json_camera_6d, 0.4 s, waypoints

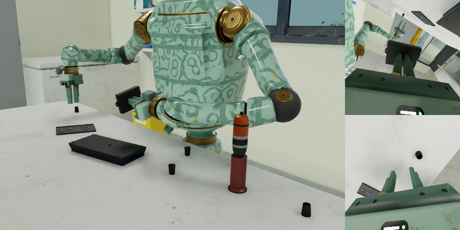R -455 -66 1534, 2 99 16, 32 -16 93, 36. L -128 -47 1100, -66 -19 73, -73 40 -56, 5. Base. Camera 395, 0 -97 -25
{"right": {"position": [-0.455, -0.066, 1.534], "rotation": [-0.947, -0.033, 0.320, 0.321, -0.156, 0.934], "gripper": 0.036}, "left": {"position": [-0.128, -0.047, 1.100], "rotation": [0.184, 0.898, 0.399, -0.729, 0.397, -0.557], "gripper": 0.005}, "base": [0.000, 0.000, 0.000]}

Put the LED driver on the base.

{"right": {"position": [-0.461, -0.074, 1.596], "rotation": [-0.834, -0.144, 0.533, 0.552, -0.203, 0.809], "gripper": 0.036}, "left": {"position": [-0.127, -0.047, 1.100], "rotation": [0.182, 0.897, 0.402, -0.730, 0.397, -0.556], "gripper": 0.000}, "base": [0.000, 0.000, 0.000]}
